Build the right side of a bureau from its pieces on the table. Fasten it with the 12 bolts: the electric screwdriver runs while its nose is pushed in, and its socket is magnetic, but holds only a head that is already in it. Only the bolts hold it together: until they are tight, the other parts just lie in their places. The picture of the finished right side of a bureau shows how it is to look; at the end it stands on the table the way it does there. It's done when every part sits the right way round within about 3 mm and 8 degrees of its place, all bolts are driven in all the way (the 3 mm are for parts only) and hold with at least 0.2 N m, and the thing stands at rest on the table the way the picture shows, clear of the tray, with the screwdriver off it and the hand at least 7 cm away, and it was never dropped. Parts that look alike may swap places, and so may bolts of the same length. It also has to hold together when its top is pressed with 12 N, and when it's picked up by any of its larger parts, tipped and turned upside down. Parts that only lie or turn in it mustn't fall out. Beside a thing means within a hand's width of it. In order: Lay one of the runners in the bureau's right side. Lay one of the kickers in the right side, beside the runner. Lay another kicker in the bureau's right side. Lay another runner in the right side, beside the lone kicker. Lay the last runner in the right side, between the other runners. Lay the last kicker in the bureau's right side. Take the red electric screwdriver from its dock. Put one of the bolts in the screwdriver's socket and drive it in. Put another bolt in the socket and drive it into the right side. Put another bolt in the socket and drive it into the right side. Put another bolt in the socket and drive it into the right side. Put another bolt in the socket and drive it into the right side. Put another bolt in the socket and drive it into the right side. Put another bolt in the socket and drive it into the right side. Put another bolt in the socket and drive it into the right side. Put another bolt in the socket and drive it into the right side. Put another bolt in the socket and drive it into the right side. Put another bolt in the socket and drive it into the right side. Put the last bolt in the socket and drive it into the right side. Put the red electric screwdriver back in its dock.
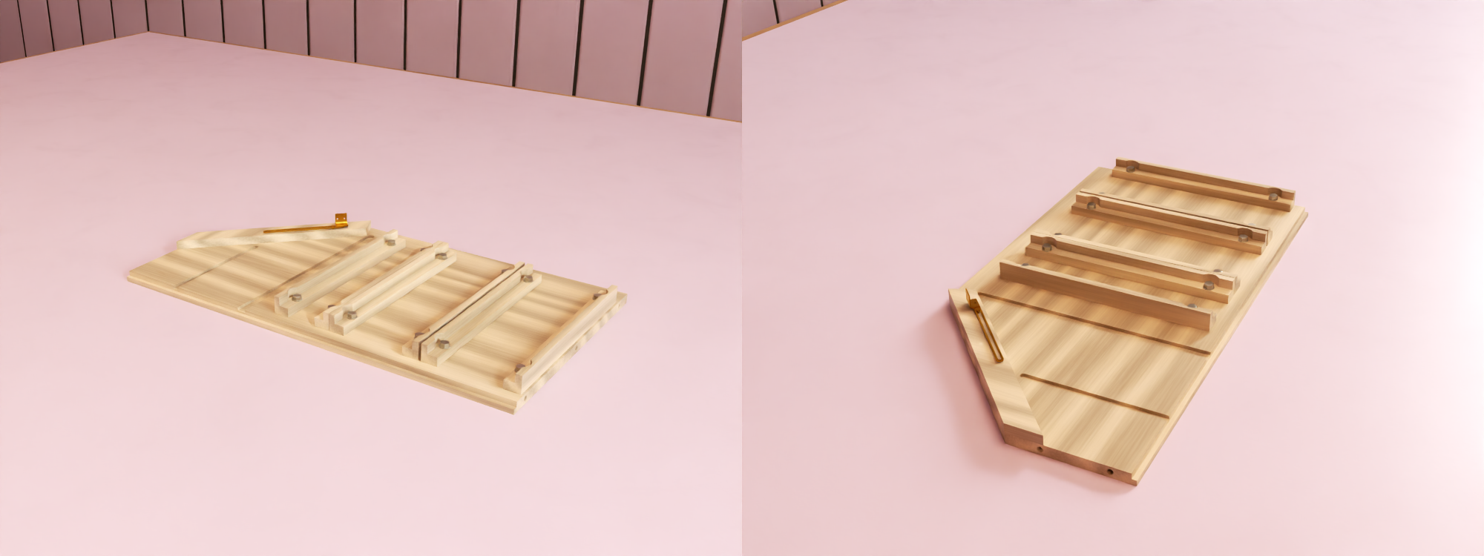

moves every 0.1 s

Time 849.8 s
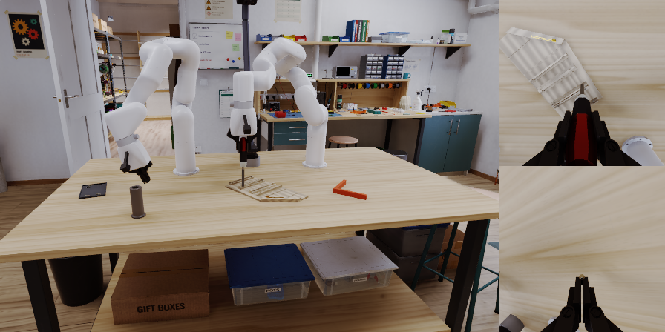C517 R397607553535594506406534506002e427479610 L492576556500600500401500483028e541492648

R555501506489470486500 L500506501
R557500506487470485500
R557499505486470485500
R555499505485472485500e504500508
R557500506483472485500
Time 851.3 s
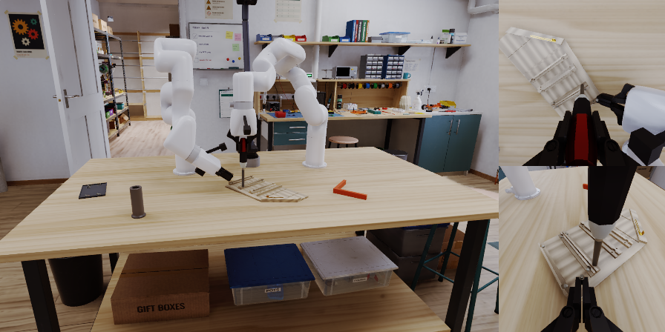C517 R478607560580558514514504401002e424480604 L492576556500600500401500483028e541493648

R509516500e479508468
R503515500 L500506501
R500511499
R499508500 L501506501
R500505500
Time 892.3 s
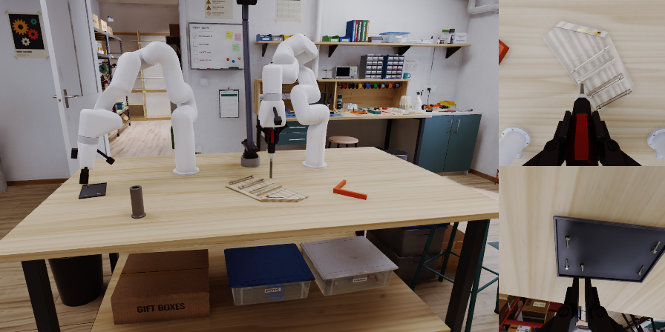C517 R327611559480597489546500411008e397483612 L521569566501600500401501484028e557487664

R499512499499493501500e484506505 L500506499
R500511499499495501500 L500505500
R501507499499498501503 L500504500
R501504499500499500503e494503503 L500503500
R501504500500500500503 L500503500
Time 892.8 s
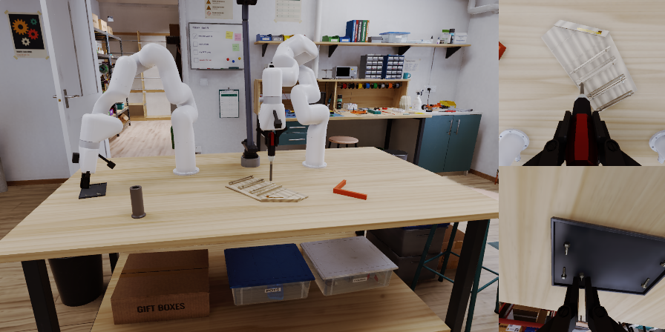C517 R327615559480597488551500414010e391485614 L521572566501600500401501484028e557486663

R499501500500500500503
R501501499500500500496e497501504 L500500499
hold
R500501501 L501500500
R502501501500500499500 L501499501
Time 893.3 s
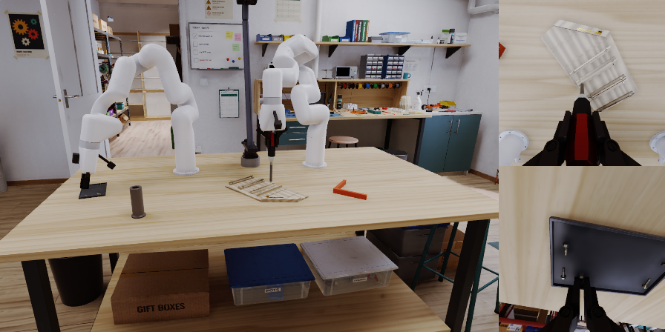C517 R327615559479597488551500414004e390486615 L521573566501600500401501484028e557486663

R504501503501500498500 L500499502
R505501503502500496500 L499500501
R506501503503500495500 L498500500
R503501502503500495500 L499500499
R502501501503500495500 L500499498
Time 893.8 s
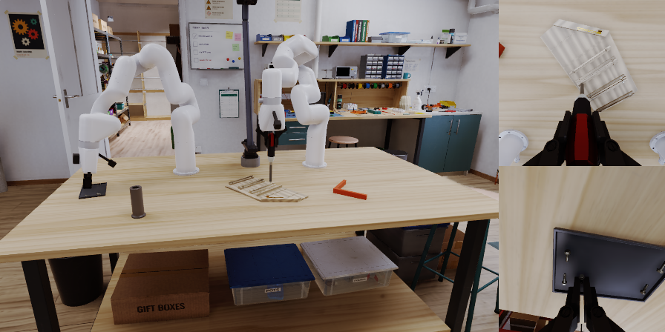C517 R329616560487599492551500414005e390486617 L521573566501600500401501483028e557486663

R500499501505500493497 L501499499
R500502500506500490500 L502499500
R499502499505500492500 L501500502
R499502500 L499500502
L499500501
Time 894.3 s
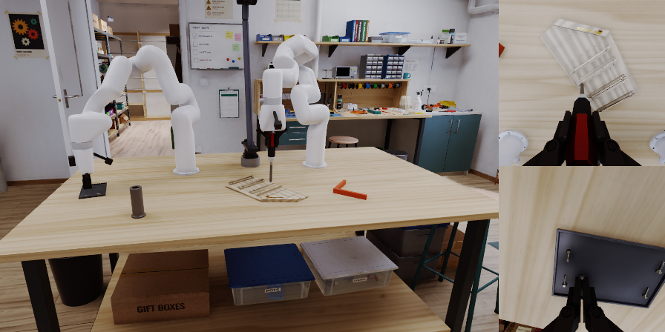C517 R329616560498600499551500414002e385488618 L521573566501600500401501484028e557486663

R499501500500500500500 L500500500
L501500499
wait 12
R500501500
hold
hold
hold
hold
hold
hold
hold
hold
hold
R500500500 L500500500
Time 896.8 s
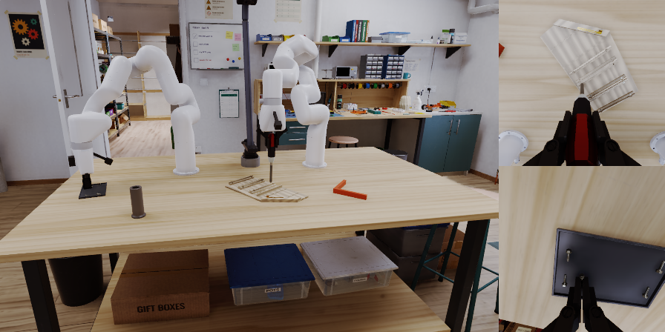C517 R329616560498600499551500414002e385488618 L521573566501600500401501484028e557486663

R500498500 L500502500
R501492500 L500503500
R501484499500500500500 L500504500
R508479497500501498500e522490496 L500504501
R521480495500502496500 L500506501
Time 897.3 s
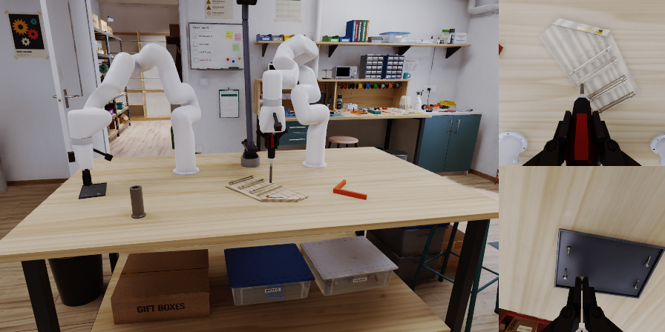C517 R331610560499600499551500414002e391485617 L521575565501600500401501483028e557486662

R535484490501502495500 L500507501
R545488488502503494500 L500506501
R552490485502503493500 L501506501
R554492486502503492500
R554492486502503492500e547496478
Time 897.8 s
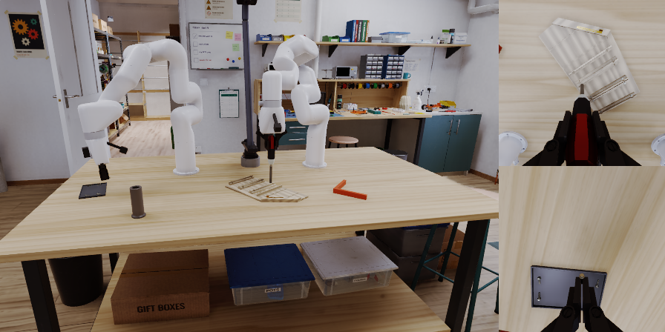C517 R354604553510600501546497411002e411480609 L521575565501600500401501484028e557486661

R553492486501504492500
R555492484501504492500
R553492485502503492500
R552492486502503492500e527503500 L500505501
R553492486502503492500
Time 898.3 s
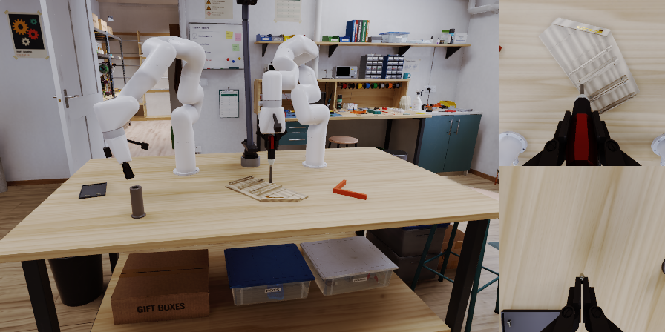C517 R382600545523597503540494409002e433481603 L521576565501600500401501483028e557486661

R552492486502503492500
R555492485503503491500 L501505501
R551494490503504491500
R551496495502503492500 L501506501
R551499503502503492500
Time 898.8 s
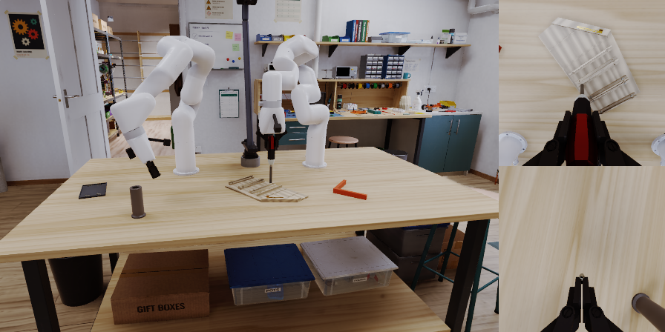C517 R410597539536593506533493406002e445483606 L521576565501600500401501483028e557486661

R552502511503503492500
R551505518503504492500e520506521
R552505520503503492500
R550504520503503492500
R552504521503503492500 L500505501
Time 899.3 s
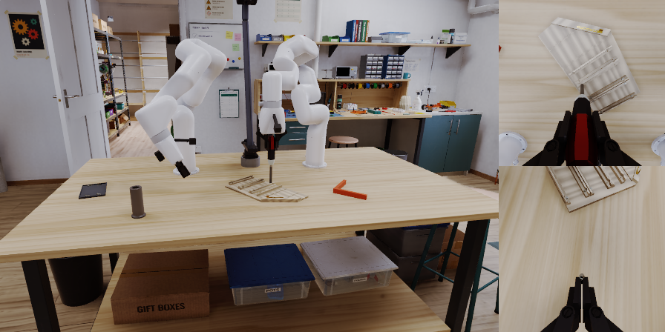C517 R437599547548587508527494404002e457488618 L521576565501600501401501483028e557486661

R553506522503503492500
R553506521503503492500
R553505521503503492500e500505529
R551504521503503492500 L501505501
R551505522504503492500
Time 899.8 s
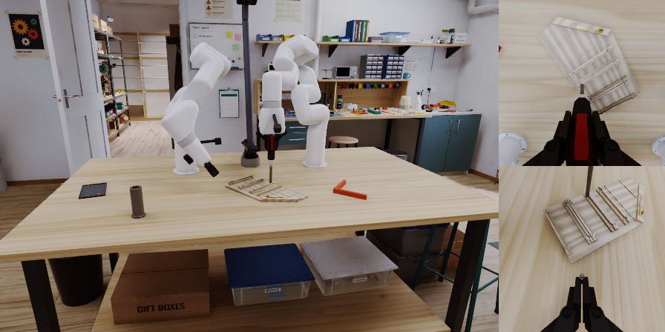C517 R465601558559580510521496402002e461492634 L521576565501600501401501484028e557486661

R551505522504503492500 L500505502
R548507520503503492500 L500505502
R542510518503502493500
R531513513503502495500e492492492
R520517508
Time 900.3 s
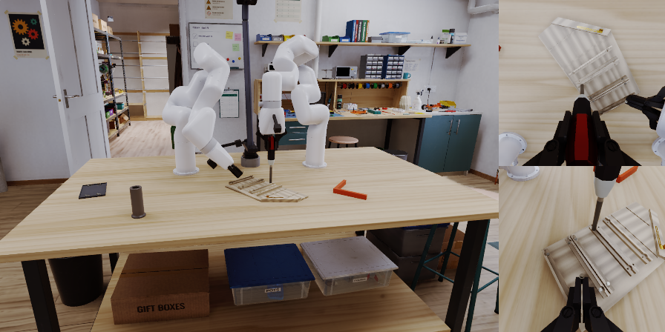C517 R488606568569572512517500401002e458492639 L521576565501600500401501483028e557486661

R509518503500501498500 L500506501
R504516501
R500511500
R499507500 L501506501
R499504500
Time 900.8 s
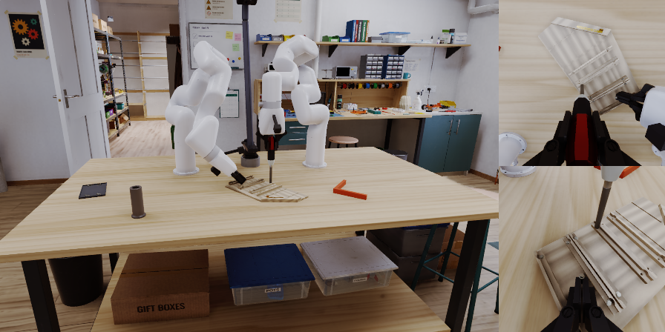C517 R490613569570570512516500401002e459490630 L521576565501600500401501483028e557486661

R500503500
R500503500
hold
hold
hold
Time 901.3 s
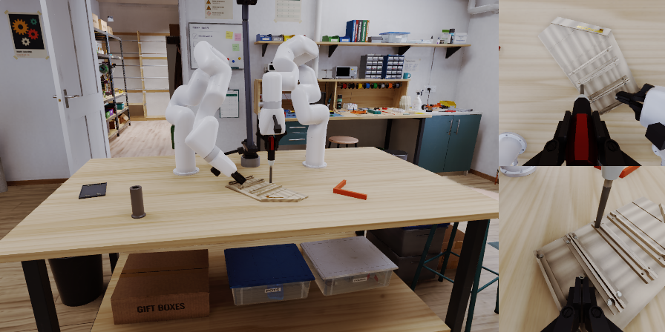C517 R490614569570570512516500401002e460490630 L521577565501600501401501483028e557485661

hold
hold
hold
L501503501
L501501501
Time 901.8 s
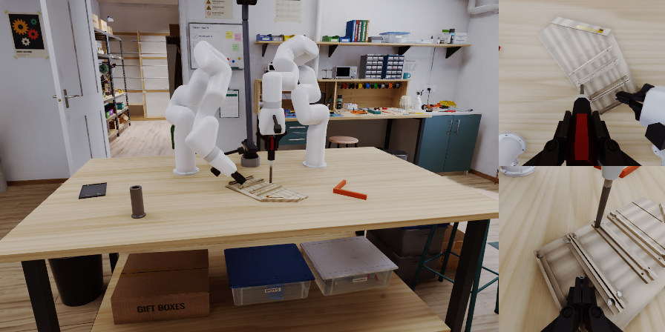C517 R490614569570570512516500401002e460490630 L521576565501600500401501483028e557486661

L500500501
L500500501
Le496502503
hold
hold
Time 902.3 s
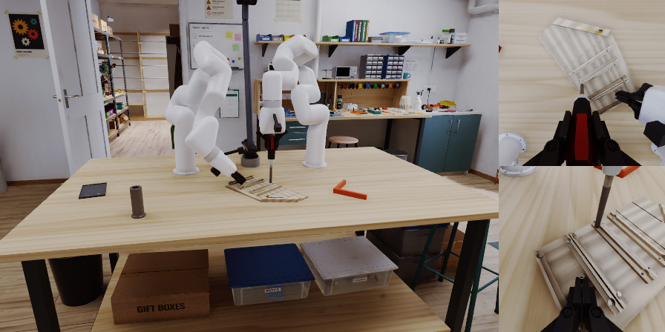C517 R490614569570570512516500401002e460490630 L521576565501600500401501484028e557486662

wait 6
L500501501
L500499501
L500494501
L500485500
R500501500 L500477499
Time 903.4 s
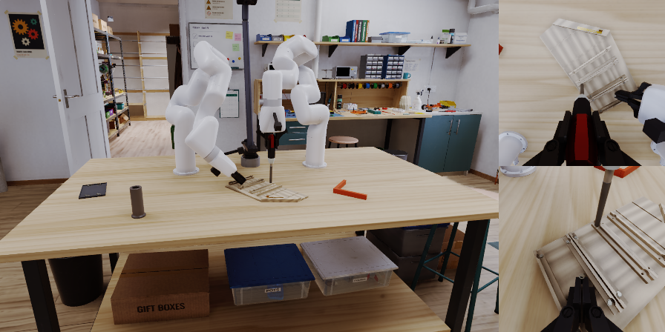C517 R490614569570570512516500401002e460490630 L521573566501600500401501483028e557486663

R500498500 L499475499
R499491499500500499500 L499480500
R497480496501500497500 L500487500
R495470493501500493500 L498492500
R492461491502500489500 L492493497
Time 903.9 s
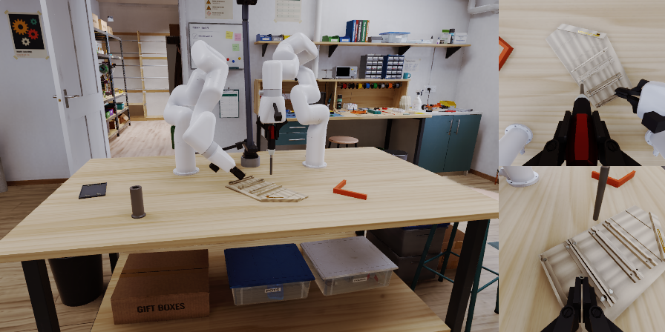C517 R489606567574567512516500401002e456489633 L520565566501600500401501483028e557487664

R490456489503500486500 L483490493
R489452487503499484500 L473487490
R489454485503499483500 L465482486e497496474
R488462485503499483500 L461480485
R485479483504500483500e456478447 L458478484
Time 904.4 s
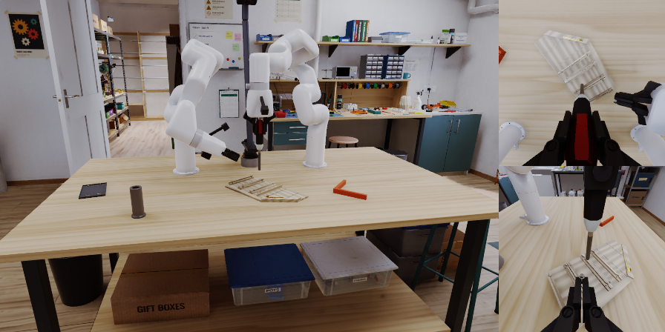C517 R483584561589544514516499401002e451486628 L506558560501600500401501484028e556485653

R484502483505499483500 L458477484e479508475
R484518482503499483500 L457477485499500501500
R486525482501500484500e366523424 L458481485
R489529483502500487500 L464486485
R496528490503499491500 L473494490
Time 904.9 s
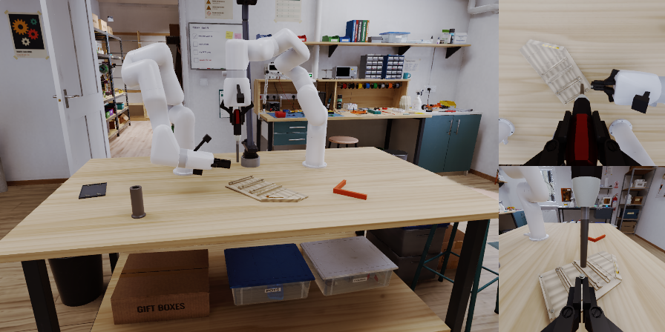C517 R476592552597516516517499401002e395489590 L485547552501600499401501483028e542492641

R502518494502500494500 L483500494
R506508497 L492504497
R506501499 L498505499
hold
hold
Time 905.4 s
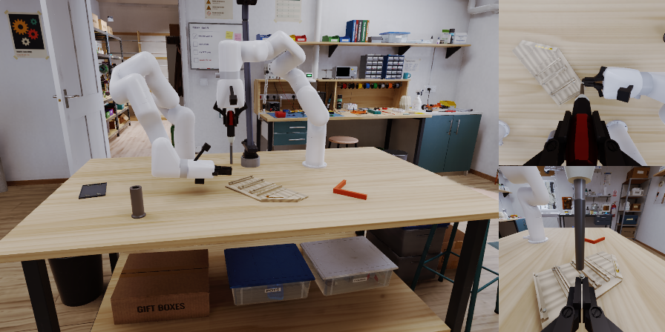C517 R477597550598510517517500401002e386498582 L480549551501600499401501483028e539494639

R500499500
hold
hold
R500500500
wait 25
L500501499
L500502499
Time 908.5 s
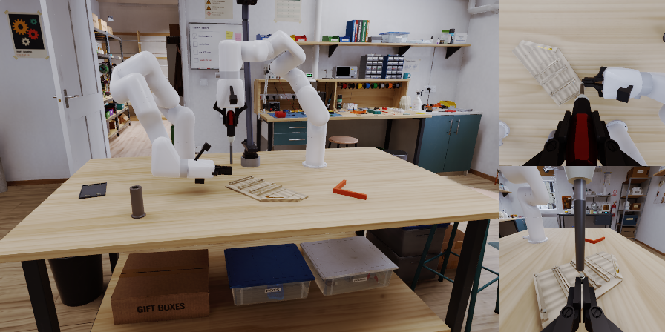C517 R477597550598511516517500401002e387497582 L480549551501600499401500483028e539494639

L500504499
L499503499
L499503499
L500502499
L500501499
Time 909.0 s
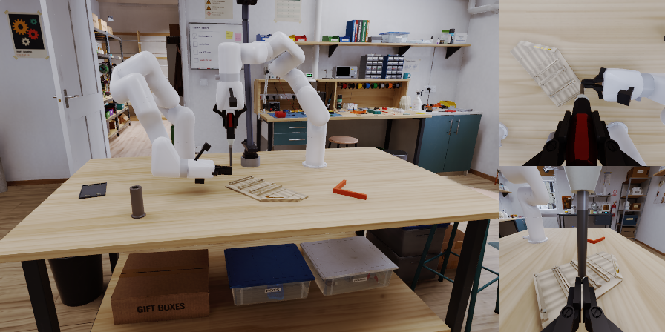C517 R477597550598511516517500401002e387497583 L480551550501600499401500483028e538495639

L500501499
hold
L501500501
hold
L500501501
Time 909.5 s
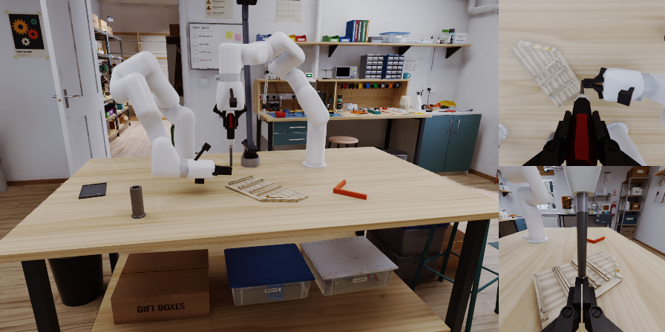C517 R477597550598511516516500401002e387497582 L480551550500600499401500483028e538495639

R500500500500500499500 L498501500
hold
L499501500
L501501500
L501504500
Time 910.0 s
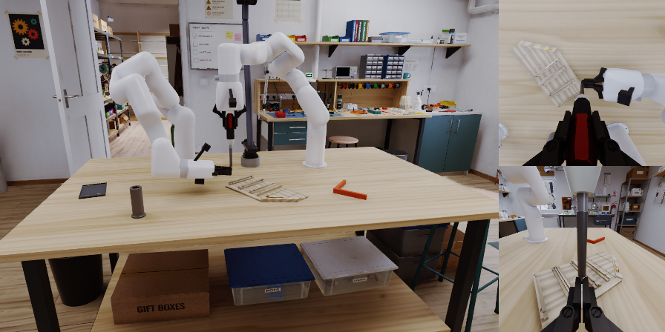C517 R477597550598510516516500401002e386498582 L480551550501600499401501483028e538495639

L501506500
L500507500
L500506500
hold
hold
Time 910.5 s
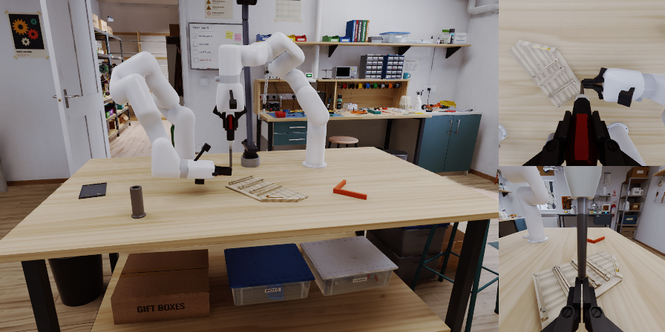C517 R477597550598510516516500401002e386498582 L480552550501600500401500483028e538495639

R500498500 L500500500
L500497500
L500497500
hold
hold
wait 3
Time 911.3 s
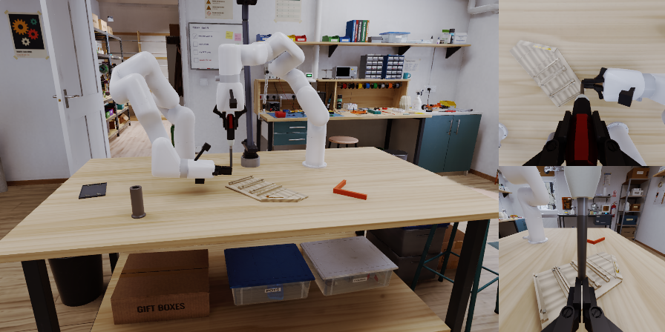C517 R477597550598510516516500401002e386498582 L480552550501600500401501483028e538495639

hold
hold
hold
hold
hold
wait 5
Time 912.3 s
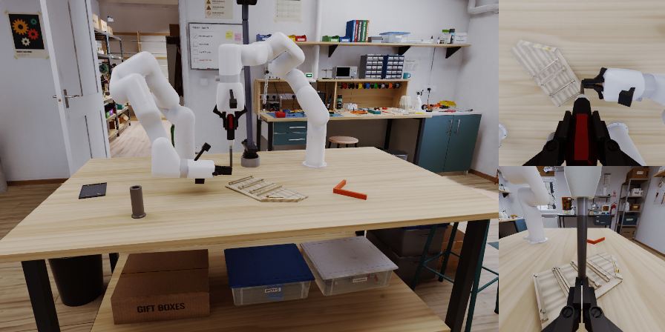C517 R477597550598510516516500401002e386498582 L480552550501600500401500483028e538495639

hold
hold
hold
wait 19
R500500500500500500503
hold
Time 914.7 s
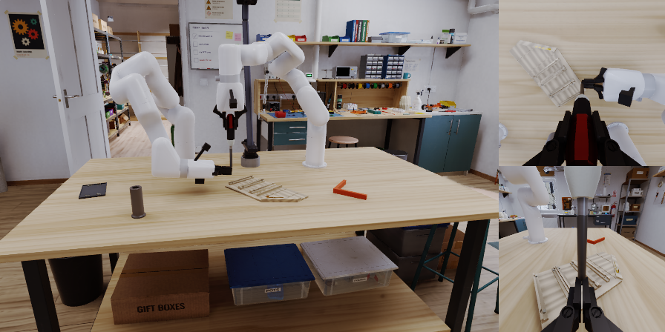C517 R477597550598510516516500401002e386498582 L480552550501600500401501483028e538495639

hold
hold
hold
R495500499
R489500498e501497503
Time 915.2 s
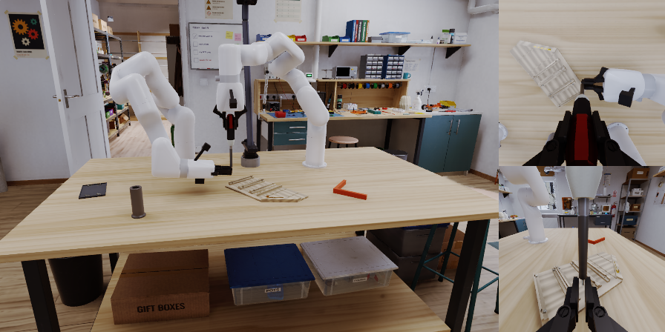C517 R477597550598510517517500401008e386498582 L480552550501600499401501483028e538495639

R478501495503501503500 L504502499
R470502495508501505500 L510505498
R461503495516502509500e507489513 L520511497
R457504497522503513500 L529516496
R454504495526505516500 L534521496e515489506
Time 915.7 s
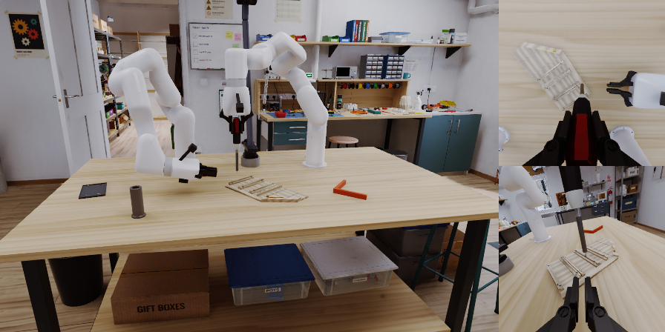C517 R460598548597519516511522403008e389493589 L488557549501600499401501483028e541493641

R453506496528507518500 L534522496
R452505496529509518500e515488512 L528522497
R451504497529510518500 L520521499
R453503497527511518500 L510514500
R452504497527512518500 L503509500
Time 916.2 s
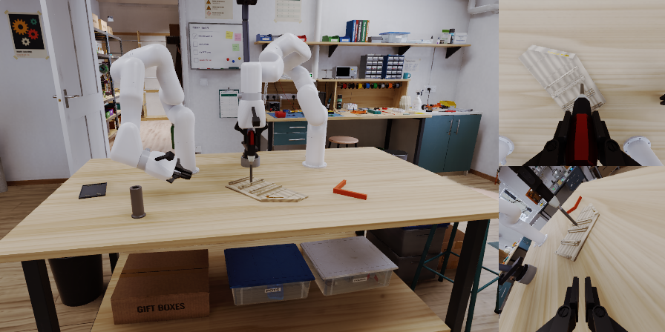C517 R435600546590541515482567428008e396487595 L500568547501600500401501483028e545490643

R451505497526514518500 L500503499
R453505498525515517500
R453504496524517518500 L500499499
R452504496524518518500
R452505496523519518500e494501505
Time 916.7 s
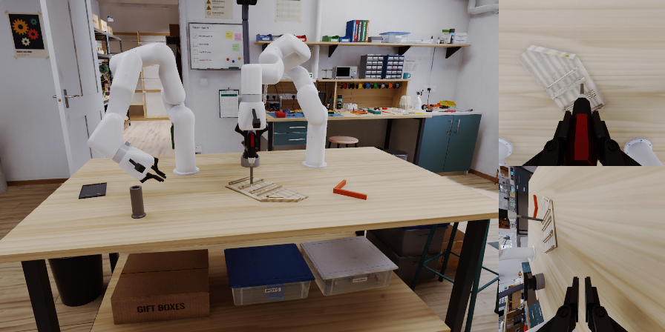C517 R409602545577562514442578475008e397486599 L500569547501600499401501483028e545490643

R452505496522520517500
R452505496521521517500
R452504496520522518500e493502503
R453504496519523517500
R451504495517524517500
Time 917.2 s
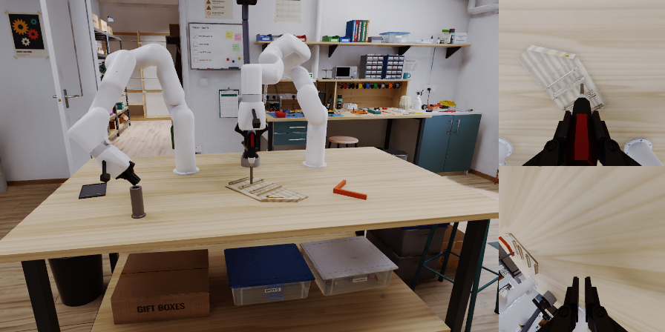C517 R383605542561578513422555530008e392487600 L500569547501600499401500483028e545490643

R450505497516525517500e491504502
R450505496515526518500
R452504496514527517500e490504502
R453503496512527517500e489505503
R453504498511527516500
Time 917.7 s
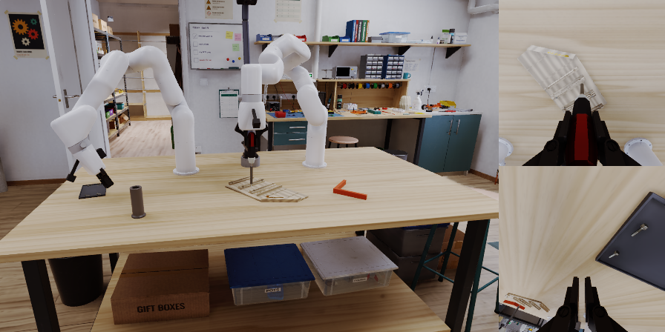C517 R357607541541591512438518576008e387489601 L500569547501600499401500483028e545490643

R458504496509526515500
R467504497507521512500e492505501
R476502498504514509500
R488501499502507505500
R496500499500503502500
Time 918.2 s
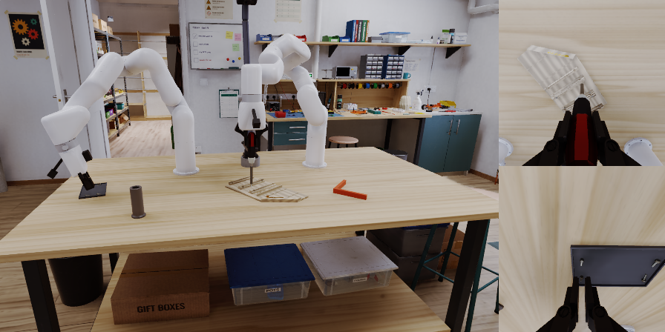C517 R341609540527596511464500593008e383492601 L500569547501600499401501483028e545490643

hold
hold
hold
hold
hold
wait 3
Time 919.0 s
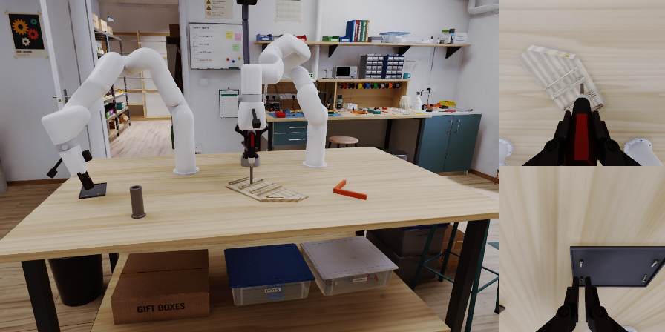C517 R341609540527596510465500594008e383491601 L500569547501600499401501483028e545490643

hold
hold
hold
hold
hold
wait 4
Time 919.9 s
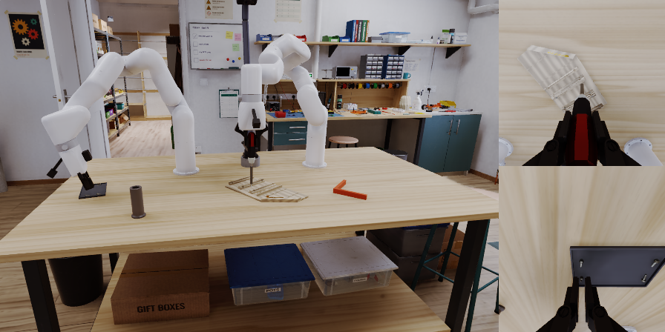C517 R341609540527596510465500594008e383491601 L500569547501600499401501483028e545490643

hold
hold
hold
hold
hold
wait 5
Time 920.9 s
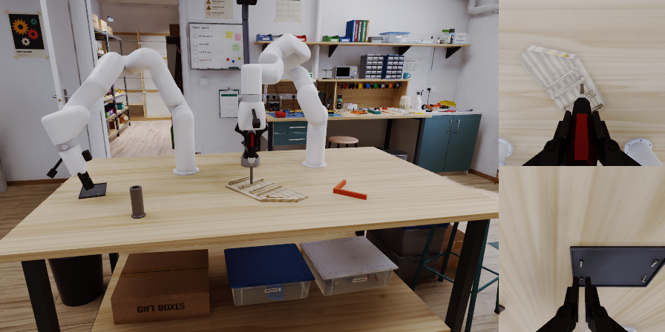C517 R341609540527596510465500594008e383491601 L500569547501600499401501483028e545490643

hold
hold
hold
hold
hold
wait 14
